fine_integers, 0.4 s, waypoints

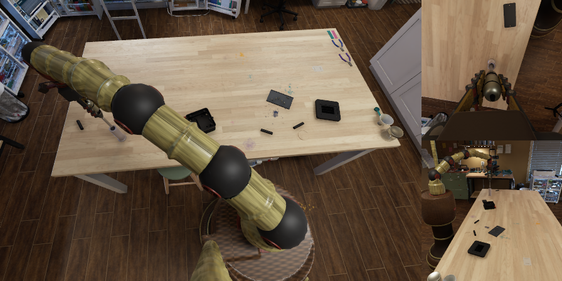R 537 644 282, 0 -2 -100, -97 -24 0, 32. Base. Camera 39 196 964, 41 -4 -91, -9 -100 1
53681,64435,28222,24661,-19294,194,3172,0,0,0

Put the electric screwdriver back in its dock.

53791,64426,27466,24578,-19226,-7,0,-1,3,0
